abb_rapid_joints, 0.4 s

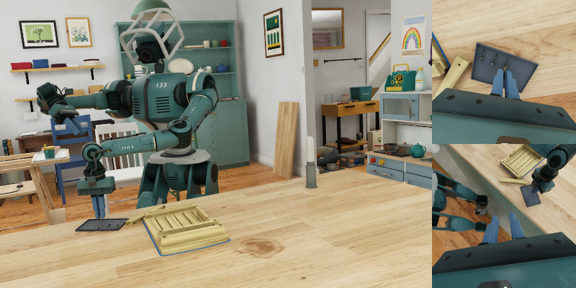R joints 87 71 -75 120 -59 71 -56, 375 -172 294, 0 64 -77, 97 17 15, 24. L joints 65 6 -71 55 61 -88 -114, 556 42 44, 0 0 -100, 36 -93 0, 6. Torso joints 383. Base. Camera 1508 897 447, -90 -40 -16, -39 92 -8
T_ROB_R: MoveAbsJ [86.8,71.3,-75.0,120.4,-58.6,70.5,-55.6], vmax, fine, tool0;
T_ROB_R: g_MoveTo 23.6;
T_ROB_L: MoveAbsJ [64.9,6.0,-70.9,55.0,60.7,-88.2,-113.6], vmax, fine, tool0;
T_ROB_L: g_MoveTo 6.0;
Set_torso [382.6];
Set_base [0.0,0.0,0.0];

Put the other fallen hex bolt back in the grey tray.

T_ROB_R: MoveAbsJ [86.7,71.3,-75.0,120.4,-58.6,70.5,-55.7], vmax, fine, tool0;
T_ROB_L: MoveAbsJ [65.9,-2.6,-71.8,39.8,60.3,-82.9,-124.4], vmax, fine, tool0;
T_ROB_L: g_MoveTo 0.0;
